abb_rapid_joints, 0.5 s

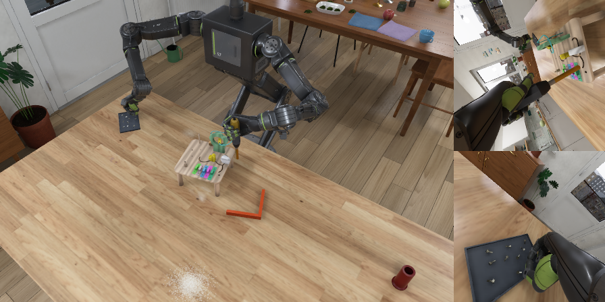R joints 89 43 -114 98 -115 97 -31, 465 -312 774, -1 0 -100, 2 -100 0, 0, tips 18 40 106, 19 53 107, 6 44 69, -10 41 62, -21 39 56. L joints 50 61 -20 81 116 -70 -127, 580 358 1053, 89 -24 -39, 28 96 5, 0, tips 63 -97 79, 21 -42 85, 6 -31 66, -11 -31 64, -28 -40 70. Torso joints 349. Base. Camera 1253 895 1890, -55 -43 -71, -60 80 -2
T_ROB_R: MoveAbsJ [88.8,42.5,-114.2,98.3,-114.6,96.9,-31.0], vmax, fine, tool0;
T_ROB_R: g_MoveTo 0.0;
T_ROB_R: Set_thumb [17.5,39.7,105.5];
T_ROB_R: Set_index [19.1,53.2,107.3];
T_ROB_R: Set_middle [6.5,43.5,69.2];
T_ROB_R: Set_ring [-9.6,41.2,61.9];
T_ROB_R: Set_little [-20.9,39.4,56.1];
T_ROB_L: MoveAbsJ [50.3,60.5,-20.1,80.7,116.1,-70.0,-126.6], vmax, fine, tool0;
T_ROB_L: g_MoveTo 0.0;
T_ROB_L: Set_thumb [62.7,-97.2,78.6];
T_ROB_L: Set_index [21.4,-41.6,84.7];
T_ROB_L: Set_middle [5.6,-30.7,66.4];
T_ROB_L: Set_ring [-11.0,-30.6,63.7];
T_ROB_L: Set_little [-28.0,-40.1,70.0];
Set_torso [349.2];
Set_base [0.0,0.0,0.0];

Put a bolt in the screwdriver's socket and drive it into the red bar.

T_ROB_R: MoveAbsJ [89.9,45.6,-109.4,95.1,-105.4,96.6,-33.4], vmax, fine, tool0;
T_ROB_R: Set_thumb [17.6,40.3,104.9];
T_ROB_R: Set_index [18.9,51.6,106.0];
T_ROB_R: Set_middle [6.5,43.6,69.4];
T_ROB_R: Set_little [-20.6,39.3,56.2];
T_ROB_L: MoveAbsJ [60.1,57.6,-20.6,77.7,116.5,-77.1,-123.0], vmax, fine, tool0;
T_ROB_L: Set_thumb [63.5,-96.0,79.5];
T_ROB_L: Set_index [21.4,-40.7,81.4];
T_ROB_L: Set_middle [5.6,-31.5,62.6];
T_ROB_L: Set_ring [-11.0,-32.2,60.8];
T_ROB_L: Set_little [-28.1,-40.6,68.2];
Set_base [-0.1,0.0,0.0];
